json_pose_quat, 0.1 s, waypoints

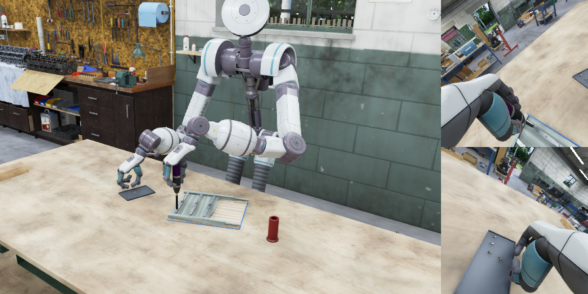R 706 -241 777, 0 -1 -100, 89 -46 0, 0, tips 24 44 133, 27 73 136, 9 54 93. L 760 95 921, -3 2 -100, -98 20 3, 23, tips 21 -30 153, 35 -72 154, 10 -75 154. Base. Camera 1921 1085 1608, -79 -52 -33, -56 83 3
{"right": {"position": [0.706, -0.241, 0.777], "rotation": [0.003, 0.853, 0.522, -0.001], "gripper": 0.000, "thumb": [0.024, 0.044, 0.133], "index": [0.027, 0.073, 0.136], "middle": [0.009, 0.054, 0.093]}, "left": {"position": [0.760, 0.095, 0.921], "rotation": [0.006, 0.630, -0.776, -0.018], "gripper": 0.023, "thumb": [0.021, -0.030, 0.153], "index": [0.035, -0.072, 0.154], "middle": [0.010, -0.075, 0.154]}, "base": [0.000, 0.000, 0.000]}

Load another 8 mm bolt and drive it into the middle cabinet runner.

{"right": {"position": [0.704, -0.241, 0.777]}, "left": {"position": [0.759, 0.094, 0.924], "rotation": [0.009, 0.630, -0.776, -0.025], "gripper": 0.008, "thumb": [0.025, -0.066, 0.140], "index": [0.030, -0.055, 0.147], "middle": [0.008, -0.058, 0.146]}}
